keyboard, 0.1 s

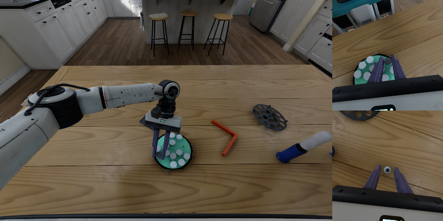R 714 513 197, -5 97 25, 98 0 18, 43. L -29 497 190, -15 82 -55, -97 0 25, 26. Base. Head 0 50. Camera 545, 0 77 64, 100 0 0

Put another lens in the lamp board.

L> f2 x2
